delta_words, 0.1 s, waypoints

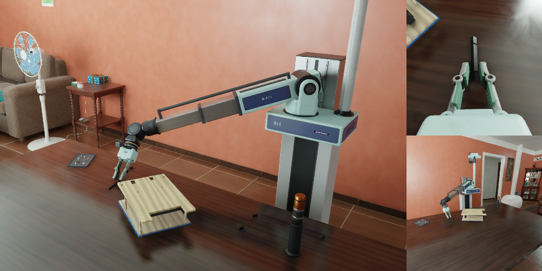R -353 769 1536, -25 70 -67, -93 1 36, 21. Base. Camera 792, 1 35 94, 100 -3 0

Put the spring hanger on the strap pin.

R left 1 down 4 tipaway 0
